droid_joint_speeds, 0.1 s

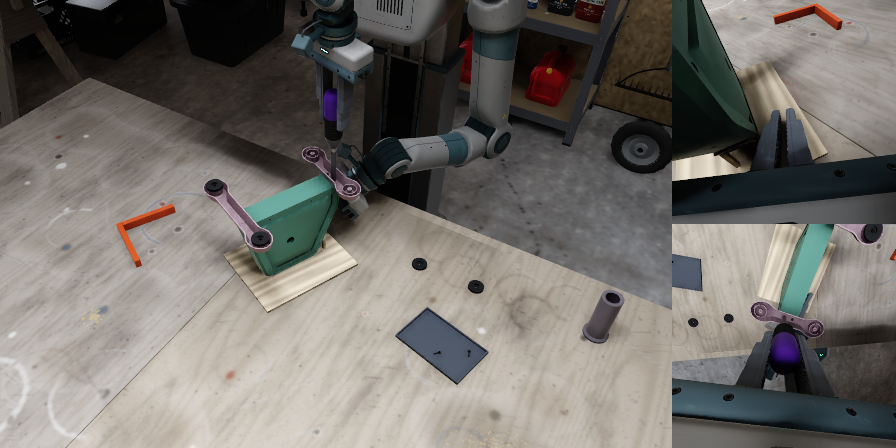R joints 102 -1 -90 93 -73 93 -74, 476 123 342, -8 -6 -100, -20 -98 7, 32. L joints -12 6 -18 123 -157 58 -24, 486 27 22, 63 -54 -56, -66 -75 0, 8. Torso joints 751. Base. Camera 1257 616 976, -61 -38 -70, -53 85 0

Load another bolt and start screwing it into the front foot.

[0.01, -0.02, -0.01, -0.02, 0.01, 0.03, -0.01, 0.99, 0.00, 0.00, 0.00, 0.00, 0.00, 0.00, 0.00, 0.93, 0.000, 0.000, 0.000, 0.00]
